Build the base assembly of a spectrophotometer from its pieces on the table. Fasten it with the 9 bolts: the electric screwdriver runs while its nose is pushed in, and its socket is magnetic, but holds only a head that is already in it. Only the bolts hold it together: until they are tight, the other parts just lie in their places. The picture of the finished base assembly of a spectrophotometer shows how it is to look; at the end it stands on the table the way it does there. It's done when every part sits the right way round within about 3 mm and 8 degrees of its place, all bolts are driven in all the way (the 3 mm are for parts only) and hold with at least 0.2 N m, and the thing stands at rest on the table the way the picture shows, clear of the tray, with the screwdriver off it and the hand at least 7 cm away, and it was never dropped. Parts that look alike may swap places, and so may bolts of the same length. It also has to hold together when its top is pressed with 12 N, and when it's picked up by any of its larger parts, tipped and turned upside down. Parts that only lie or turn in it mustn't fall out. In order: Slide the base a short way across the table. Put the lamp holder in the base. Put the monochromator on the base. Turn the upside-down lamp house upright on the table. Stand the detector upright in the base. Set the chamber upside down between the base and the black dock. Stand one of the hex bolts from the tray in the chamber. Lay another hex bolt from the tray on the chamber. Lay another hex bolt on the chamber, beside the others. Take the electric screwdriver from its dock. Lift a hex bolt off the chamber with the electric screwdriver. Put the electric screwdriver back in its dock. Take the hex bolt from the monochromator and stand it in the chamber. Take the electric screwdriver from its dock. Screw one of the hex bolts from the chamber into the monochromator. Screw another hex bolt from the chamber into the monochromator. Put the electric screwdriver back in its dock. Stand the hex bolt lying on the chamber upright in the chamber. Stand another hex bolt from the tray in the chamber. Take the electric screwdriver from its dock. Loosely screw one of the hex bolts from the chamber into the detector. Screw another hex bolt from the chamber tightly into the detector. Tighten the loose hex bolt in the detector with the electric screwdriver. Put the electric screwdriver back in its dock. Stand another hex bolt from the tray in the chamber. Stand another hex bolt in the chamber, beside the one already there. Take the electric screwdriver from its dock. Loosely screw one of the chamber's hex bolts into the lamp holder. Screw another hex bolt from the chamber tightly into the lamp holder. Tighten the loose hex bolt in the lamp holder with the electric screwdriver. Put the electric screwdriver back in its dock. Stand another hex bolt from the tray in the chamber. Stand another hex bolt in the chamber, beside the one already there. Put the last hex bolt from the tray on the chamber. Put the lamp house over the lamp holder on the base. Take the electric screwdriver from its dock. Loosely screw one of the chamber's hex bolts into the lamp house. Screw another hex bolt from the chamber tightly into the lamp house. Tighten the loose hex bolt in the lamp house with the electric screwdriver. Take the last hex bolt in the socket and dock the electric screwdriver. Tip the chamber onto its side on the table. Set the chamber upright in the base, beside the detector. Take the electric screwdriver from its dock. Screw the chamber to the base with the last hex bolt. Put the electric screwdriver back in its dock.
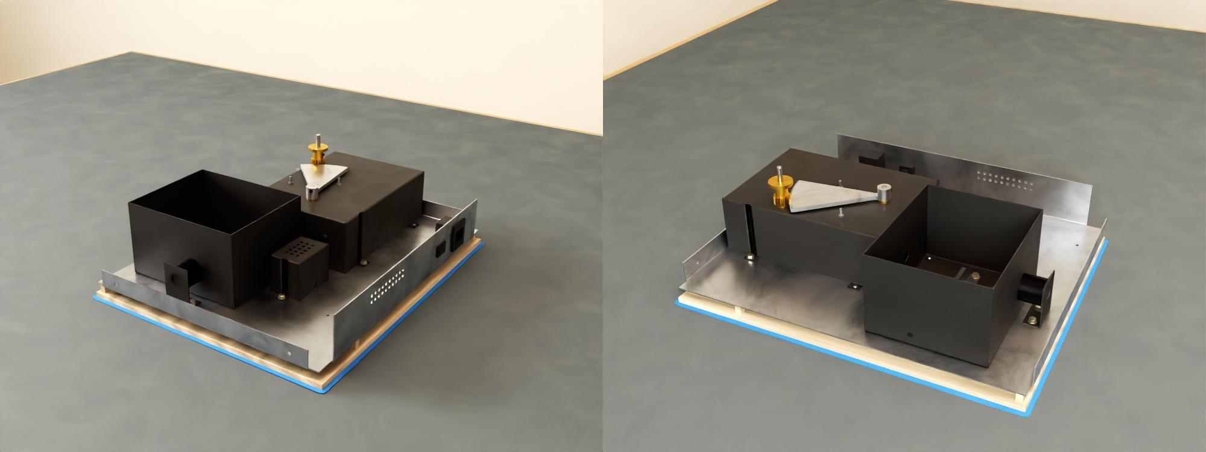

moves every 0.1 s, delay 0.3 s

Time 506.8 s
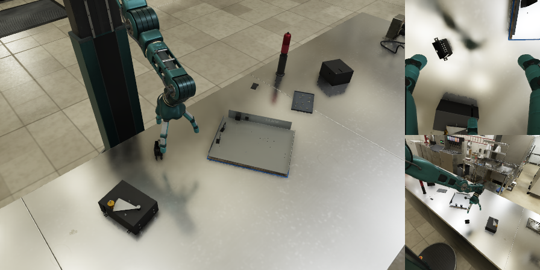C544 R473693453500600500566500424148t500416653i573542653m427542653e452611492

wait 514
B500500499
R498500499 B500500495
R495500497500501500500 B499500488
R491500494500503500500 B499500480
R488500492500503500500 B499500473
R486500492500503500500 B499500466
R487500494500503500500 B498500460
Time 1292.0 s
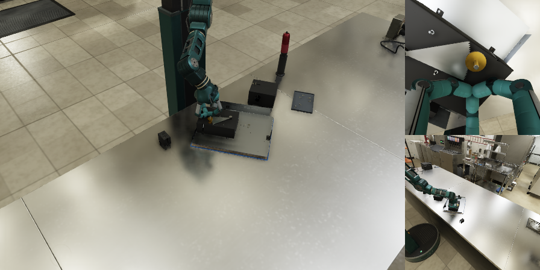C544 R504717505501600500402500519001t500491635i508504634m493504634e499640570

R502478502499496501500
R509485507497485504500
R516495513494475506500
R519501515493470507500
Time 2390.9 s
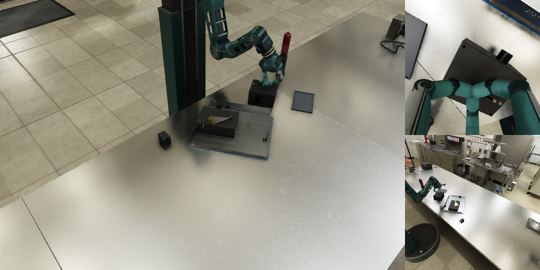C544 R575713551500600500405500532000t500492636i506504635m493504635e523692599

Rt500501499
hold
R500501500i498499499
R500504500i497499499m505497495
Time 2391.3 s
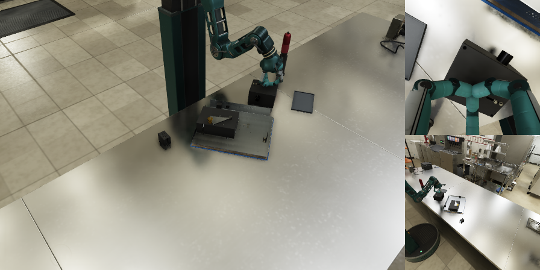C544 R575713551500600500405500532000t500492636i506504635m493504635e524692599

R499506500i498499499
R499506500t500501500
R500506500
R500506500
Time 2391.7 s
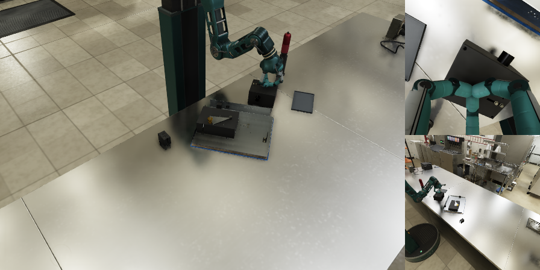C544 R575714551500600500405500532000t500492636i506504635m493504635e523692600

R500505500
hold
hold
hold
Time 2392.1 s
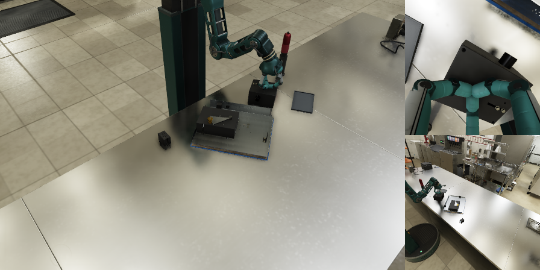C544 R575717551500600500405500532000t500492636i506504635m493504635e522693601

hold
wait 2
Ri499500500m504498497
Rm501499499
R500502500t500499500i501500500m499500500
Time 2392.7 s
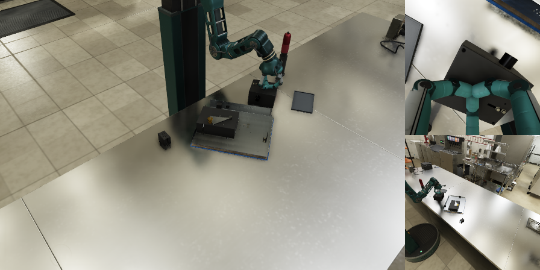C544 R575717551500600500405500532000t500492636i506504635m493504635e522693601

Rm499501500
Rt500497500i502501500m498501500
Rt500496500i503502500m497502500
R500501500t500494501i505503501m495503501
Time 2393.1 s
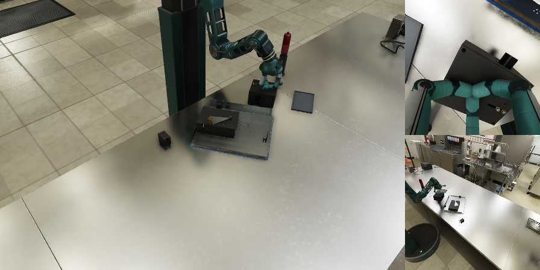C544 R575717551500600500405500532000t500492635i507504635m493504635e522693601

R500497500t500493501i506503501m494503501
R500492500t500494502i506504502m494503502
R500484500i503502501m497502501
R500479500t500500501m500500501
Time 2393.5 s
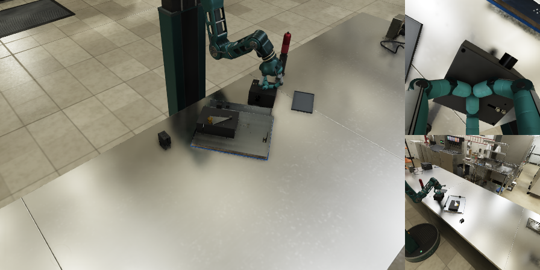C544 R575716551500600500405500532009t500486635i511506635m489507635e522693601

R500484500i499500500
R500494500
Rt500501500
hold
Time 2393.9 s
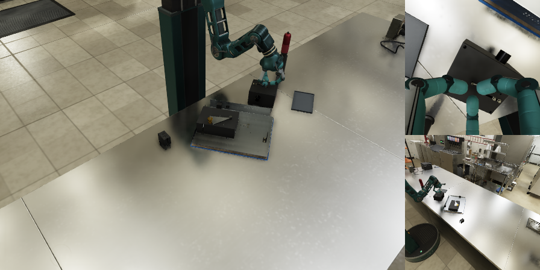C544 R575710551500600500405500532015t500484637i514508636m486508637e525692598

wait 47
R500502500t500501500i499500501m501500500
R500509500500501500500
R500514501500502500500
R500514501
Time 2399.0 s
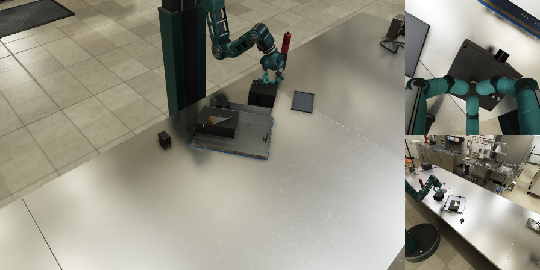C544 R575709551500600500405500532014t500485637i513508636m487508637e525692598

R500511500500501500500
R500509499
R500507499
R500504500
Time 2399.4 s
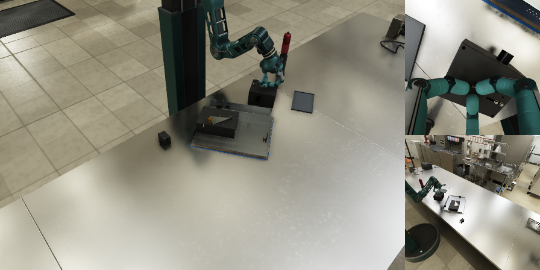C544 R575715552500600500406500534012t500486637i513507637m487507637e523692601

hold
hold
hold
hold
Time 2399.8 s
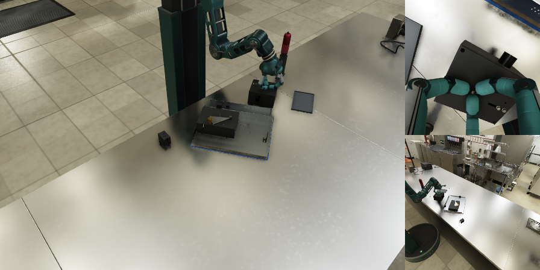C544 R575716551500600500406500535012t500486636i512507636m488507636e522693601

hold
Rt500502500i498499500m502499500
R500502500t500503498i496498497m504498497
Rt500506496i491495494m509495494
R500501500t500509494i488493491m512493491
Rt500508495i489494492m511494492
hold
Rt500507496m511494492
